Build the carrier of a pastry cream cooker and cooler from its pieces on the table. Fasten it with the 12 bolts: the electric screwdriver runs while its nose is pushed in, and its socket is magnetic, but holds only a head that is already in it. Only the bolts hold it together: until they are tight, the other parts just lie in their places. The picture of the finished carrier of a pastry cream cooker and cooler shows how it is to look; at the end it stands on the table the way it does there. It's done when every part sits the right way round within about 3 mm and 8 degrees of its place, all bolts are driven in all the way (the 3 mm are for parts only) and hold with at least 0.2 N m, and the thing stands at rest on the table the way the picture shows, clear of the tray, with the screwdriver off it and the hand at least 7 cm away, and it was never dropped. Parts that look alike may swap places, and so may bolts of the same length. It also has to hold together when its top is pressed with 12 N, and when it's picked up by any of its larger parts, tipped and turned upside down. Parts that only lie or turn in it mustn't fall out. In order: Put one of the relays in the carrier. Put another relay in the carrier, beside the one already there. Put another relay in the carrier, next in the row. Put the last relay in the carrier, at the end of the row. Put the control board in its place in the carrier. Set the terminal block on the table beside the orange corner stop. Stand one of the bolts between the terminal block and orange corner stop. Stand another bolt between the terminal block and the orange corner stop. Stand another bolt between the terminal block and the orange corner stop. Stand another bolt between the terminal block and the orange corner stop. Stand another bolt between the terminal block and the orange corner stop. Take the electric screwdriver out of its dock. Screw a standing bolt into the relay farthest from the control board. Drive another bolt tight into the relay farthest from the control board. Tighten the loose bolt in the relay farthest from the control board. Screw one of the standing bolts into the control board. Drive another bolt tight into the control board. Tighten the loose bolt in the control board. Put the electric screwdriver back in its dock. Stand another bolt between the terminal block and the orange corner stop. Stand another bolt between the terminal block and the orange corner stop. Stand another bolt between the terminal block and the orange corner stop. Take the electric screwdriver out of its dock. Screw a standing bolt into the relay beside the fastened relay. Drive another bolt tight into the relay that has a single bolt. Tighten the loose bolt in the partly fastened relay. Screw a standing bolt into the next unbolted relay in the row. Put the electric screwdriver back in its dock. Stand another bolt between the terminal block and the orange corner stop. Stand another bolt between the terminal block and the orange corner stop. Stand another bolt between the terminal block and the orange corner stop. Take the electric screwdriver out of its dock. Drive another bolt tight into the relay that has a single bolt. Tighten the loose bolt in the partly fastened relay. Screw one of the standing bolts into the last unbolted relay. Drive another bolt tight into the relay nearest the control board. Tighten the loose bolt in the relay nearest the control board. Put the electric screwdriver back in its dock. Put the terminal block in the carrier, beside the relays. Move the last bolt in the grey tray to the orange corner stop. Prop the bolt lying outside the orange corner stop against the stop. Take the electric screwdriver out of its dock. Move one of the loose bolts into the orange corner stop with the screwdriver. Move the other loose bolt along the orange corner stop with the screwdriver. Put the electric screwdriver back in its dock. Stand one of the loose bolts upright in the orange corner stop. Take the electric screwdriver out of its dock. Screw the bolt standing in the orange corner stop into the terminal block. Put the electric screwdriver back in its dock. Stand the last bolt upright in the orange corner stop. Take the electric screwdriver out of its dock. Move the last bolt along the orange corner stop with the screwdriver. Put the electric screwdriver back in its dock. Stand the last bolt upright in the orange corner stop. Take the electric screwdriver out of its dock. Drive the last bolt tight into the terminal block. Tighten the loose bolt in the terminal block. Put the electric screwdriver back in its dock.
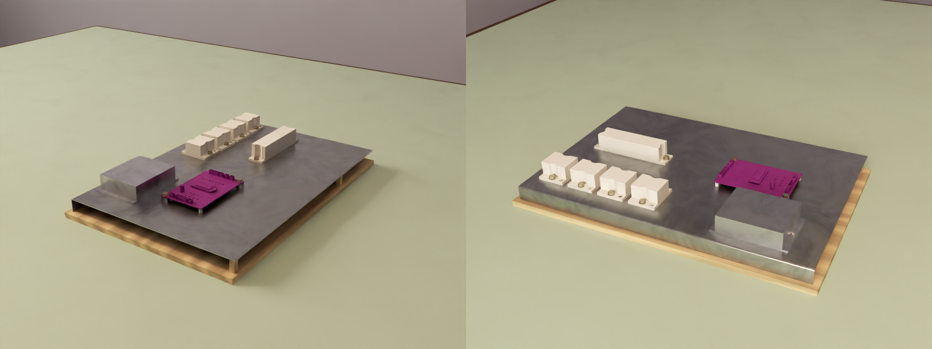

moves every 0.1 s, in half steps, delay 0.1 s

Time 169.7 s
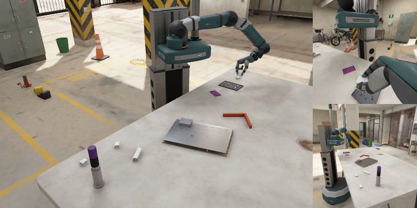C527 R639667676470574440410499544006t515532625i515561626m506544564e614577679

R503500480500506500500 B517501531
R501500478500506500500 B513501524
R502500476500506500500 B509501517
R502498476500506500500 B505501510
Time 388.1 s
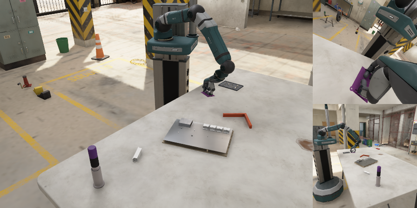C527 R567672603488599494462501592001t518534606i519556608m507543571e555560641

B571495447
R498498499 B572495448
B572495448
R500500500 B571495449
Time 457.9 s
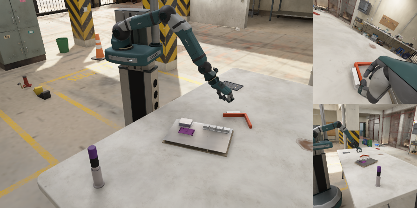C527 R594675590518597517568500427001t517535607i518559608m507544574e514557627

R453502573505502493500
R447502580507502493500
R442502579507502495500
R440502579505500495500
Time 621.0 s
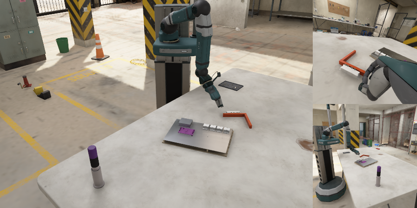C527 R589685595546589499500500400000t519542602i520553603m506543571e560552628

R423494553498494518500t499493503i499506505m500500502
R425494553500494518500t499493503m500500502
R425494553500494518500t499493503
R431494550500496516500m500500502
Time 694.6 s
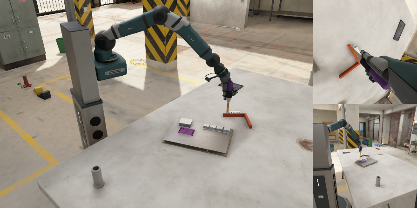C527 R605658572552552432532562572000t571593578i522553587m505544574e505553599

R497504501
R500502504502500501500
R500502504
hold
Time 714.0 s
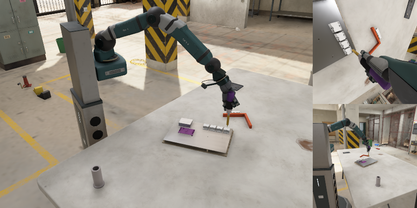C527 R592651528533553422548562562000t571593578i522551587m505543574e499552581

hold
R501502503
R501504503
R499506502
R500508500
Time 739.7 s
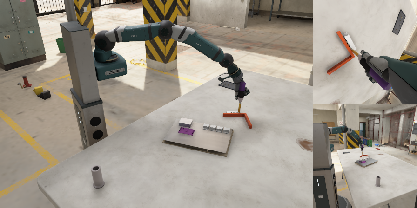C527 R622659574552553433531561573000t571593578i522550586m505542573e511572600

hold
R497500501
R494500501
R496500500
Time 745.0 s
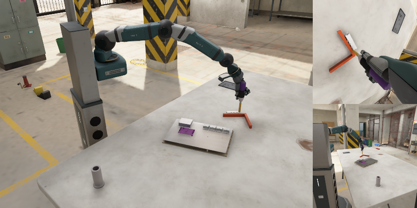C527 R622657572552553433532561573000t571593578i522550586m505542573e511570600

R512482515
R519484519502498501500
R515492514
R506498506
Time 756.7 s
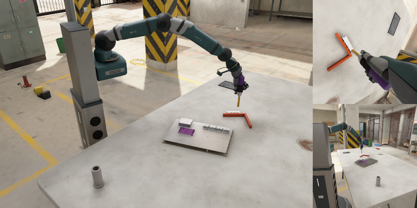C527 R617652576553553434531561573000t571593578i522550586m505542573e508558601

R474524505
R489516503
R496504502
hold
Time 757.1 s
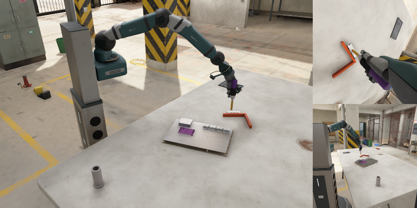C527 R611657576553553433531561573000t571593578i522550586m505542573e507557601

hold
hold
hold
hold
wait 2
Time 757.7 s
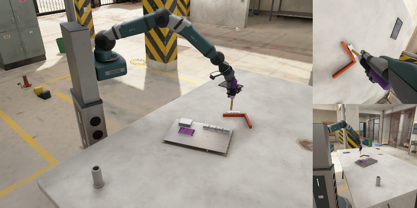C527 R611656576553553433531561573000t571593578i522550586m505542573e507557601

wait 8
R500500500500500500500
R499502497
R499502497
R499502497
R499504497
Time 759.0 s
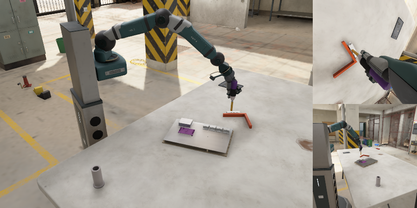C527 R611657575553553433531561573000t571593578i522550586m505542573e507557600

R498506499
R499506502
R499504502
hold
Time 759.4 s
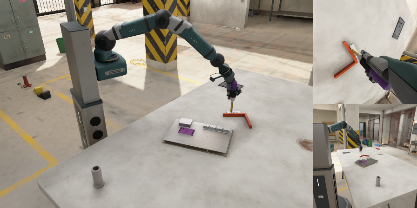C527 R611659574553553433531561573000t571593578i522550586m505542573e508558600

R499500502
R501502503
hold
hold
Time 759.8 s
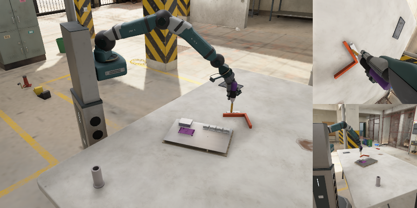C527 R611659574553553433532561573000t571593578i522550586m505542573e508559600

hold
hold
hold
hold
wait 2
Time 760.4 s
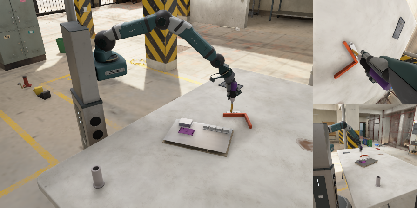C527 R611659574552553433531561573000t571593578i522550586m505542573e508559600

hold
hold
hold
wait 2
R497500501
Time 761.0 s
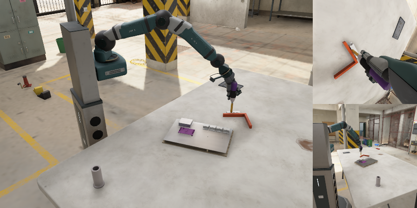C527 R611659575552553433531561573000t571593578i522550586m505542573e508559600

R494502499502502501500
hold
R498502499500500500500
R504502498
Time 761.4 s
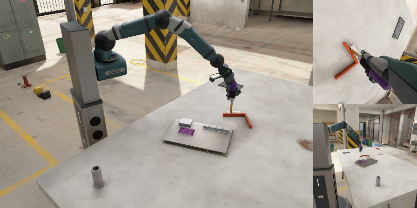C527 R611659574552553433532561573000t571593578i522550586m505542573e508558600

R508502498
hold
hold
R497500498
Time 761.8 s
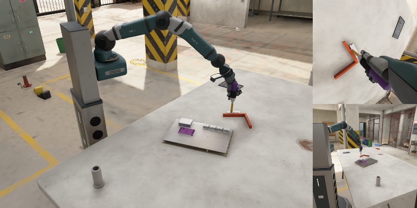C527 R612659574552553433532561573000t571593578i522550586m505542573e508559600

R492500497
R492500497
hold
R504500498
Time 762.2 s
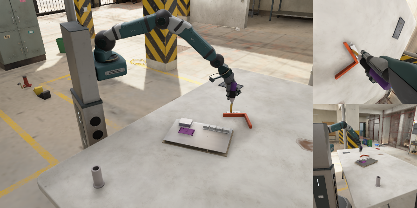C527 R610659574552553433532561573000t571593578i522550586m505542573e508558600

R508500498
R507500497
hold
R497498498
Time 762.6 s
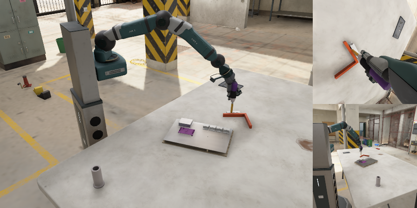C527 R612659574552553433532561573000t571593578i522550586m505542573e508559600

R491498499
R491498499
R497498498
R504498498
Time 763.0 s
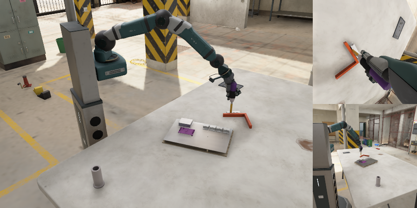C527 R610659574552553433532561573000t571593578i522550586m505542573e508558600

R508498498
R507500500
R503500499
R497500498
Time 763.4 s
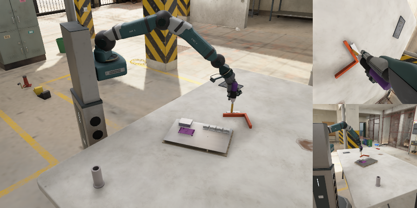C527 R612659573552553433532561573000t571593578i522550586m505542573e508559600

R491500499
R494500499
R499500497
R502500497
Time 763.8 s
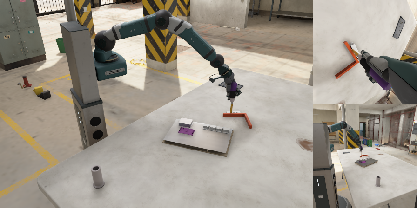C527 R611659573552553433532561573000t571593578i522550586m505542573e508559600

R500500496500500500500
hold
hold
R500500496500500500500
hold
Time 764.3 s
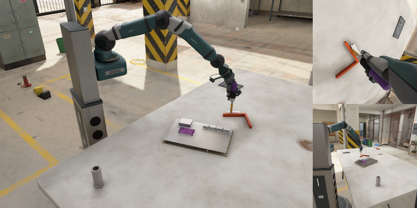C527 R611659573551553433532561573000t571593578i522550586m505542573e508559600

hold
hold
hold
hold
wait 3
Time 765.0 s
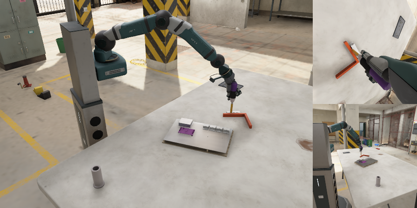C527 R611659573551553433532561573000t571593578i522550586m505542573e508559600

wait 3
R501500498
R500502500
R500504500
R501506498
R501510498
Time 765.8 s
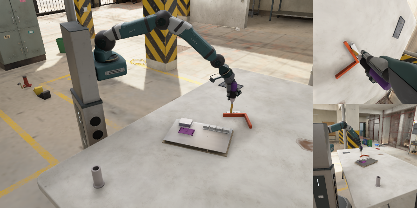C527 R611659573551553433532561573000t571593578i522550586m505542573e508559600

R499512497
hold
hold
R499504497
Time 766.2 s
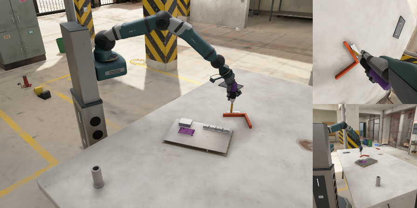C527 R611660574551553433532561573000t571593578i522550586m505542573e508560600

R499500497
R499496497
R498494499
R497492501
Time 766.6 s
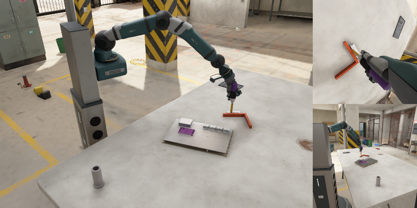C527 R611660574551553433532561573000t571593578i522550586m505542573e508560600

R499488502
R500486500
R500486500500500500500
R499486502
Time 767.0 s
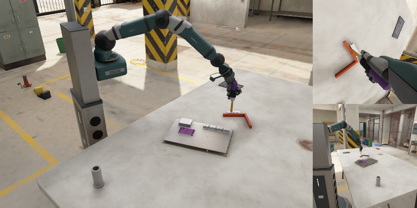C527 R611657573552553433532561573000t571593578i522550586m505542573e507557600

R500486504
R502484513500498500500
R503484518
R502492515502498501500
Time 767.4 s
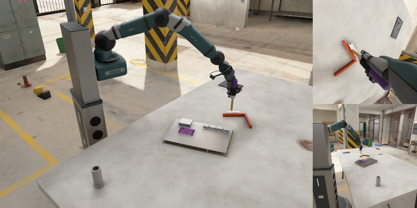C527 R611654575553553433532561573000t571593578i522550586m505542573e507555601

R503502507
hold
hold
R498498503
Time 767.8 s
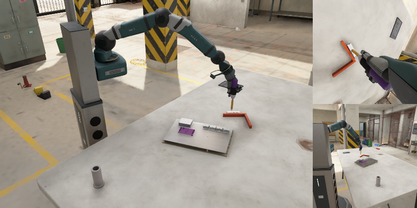C527 R612655576553553433531561573000t571593578i522550586m505542573e507556601

hold
hold
hold
hold
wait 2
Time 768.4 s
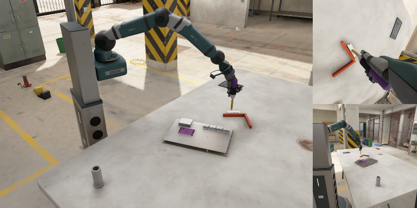C527 R612655576553553433531561573000t571593578i522550586m505542573e507556601

hold
hold
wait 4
R498496499
R496482488500502500500
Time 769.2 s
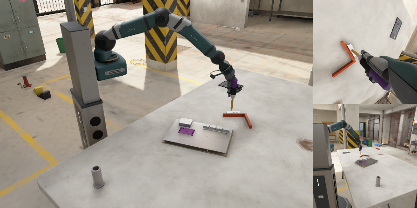C527 R612655576553553433531561573000t571593578i522550586m505542573e507556601

R493466474500504500500
R484456450502508501500
R477460427502512501500
R472476417502514501500
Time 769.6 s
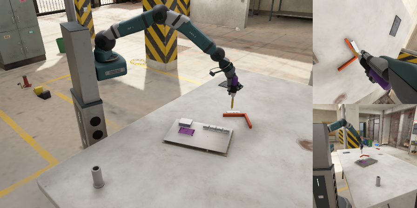C527 R608647565549553430536561571000t571593578i522550586m505542573e504550597

R468492412502514501500
R464500410502516501500
R462498410500516500500
R462498410500514500500
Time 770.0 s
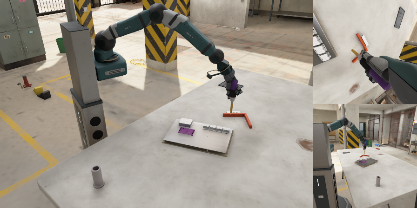C527 R601646545540553425543561567000t571593578i522550586m505542573e501549589

R462498410500514500500
R462506413502516501500
R462514417502514501500
R466524434502512501500
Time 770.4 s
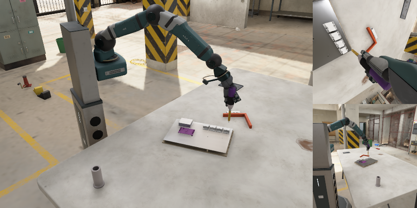C527 R593647528533553422550561562000t571593578i522550586m505542573e499549582

R471532456500508500500
R483530478500504500500
R494524494
hold
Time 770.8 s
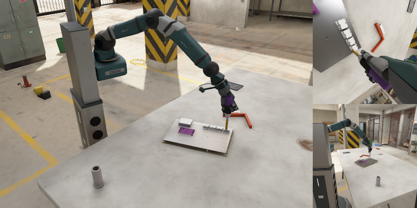C527 R588654520529553420553561559000t571593578i522550586m505542573e498554577

R499502502
hold
hold
hold
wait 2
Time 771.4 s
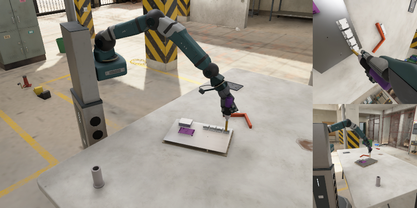C527 R588655520529553420553561559000t571593578i522550586m505542573e498554577

hold
hold
hold
hold
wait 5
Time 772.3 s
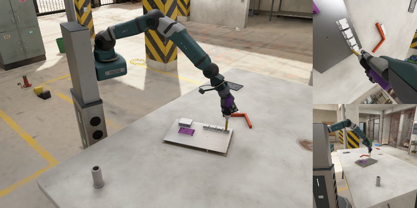C527 R588655520529553420553561559000t571593578i522550586m505542573e498554577

hold
R501498506
R503498507
hold
R501500503
hold
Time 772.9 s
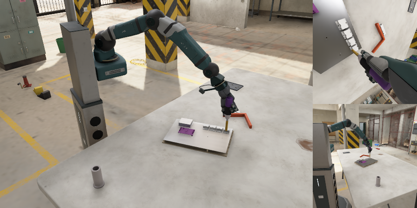C527 R588655520529553420553561559000t571593578i522550586m505542573e498554577

R501500503
R501502503
hold
R501500503
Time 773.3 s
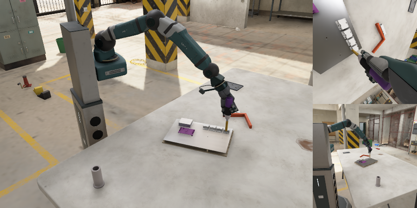C527 R588656520529553420553561559000t571593578i522550586m505542573e498555577

hold
R501500503
R501500503
hold
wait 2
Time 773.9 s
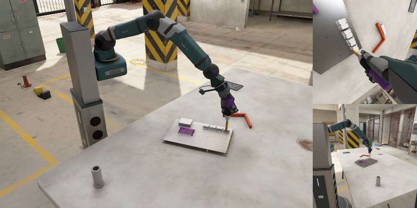C527 R588656520529553420553561559000t571593578i522550586m505542573e499555577

hold
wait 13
R501500503
R501502503
hold
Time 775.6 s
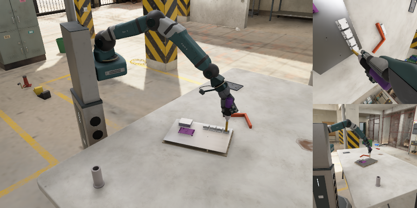C527 R589656520529553420553561559000t571593578i522550586m505542573e499555577

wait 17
R501500503
hold
hold
R501500503
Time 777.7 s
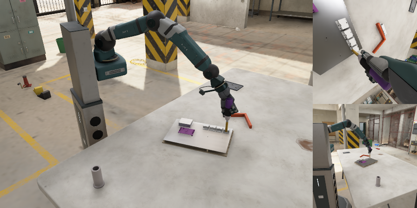C527 R589657520529553420553561559000t571593578i522550586m505542573e499555577

hold
R501500503
R502500501
hold
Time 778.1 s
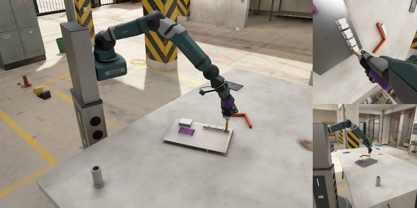C527 R589657520529553420553561559000t571593578i522550586m505542573e499556576

R499500502
R499500502
R500500500
R500502500
R500502500
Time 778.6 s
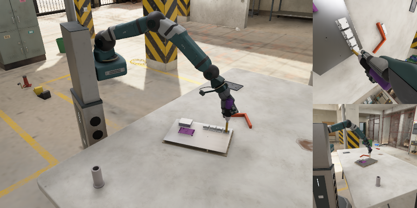C527 R589658520529553420553561559000t571593578i522549586m505542573e499556576

hold
Ri500498494
hold
hold
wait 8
